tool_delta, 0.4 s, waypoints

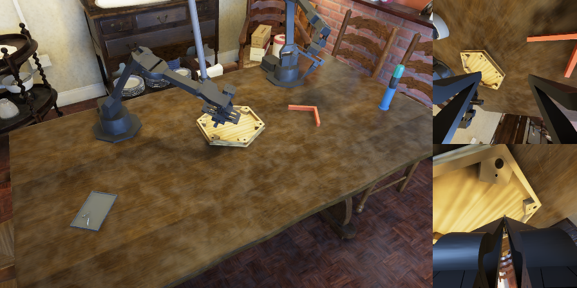R 7 778 1038, -10 81 57, -94 -27 22, 2. L 352 665 1243, -48 85 -23, 86 39 -34, 66. Camera 1619, 0 66 75, 100 0 0

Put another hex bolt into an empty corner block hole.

R390522572499485455498 L500500500500500500500
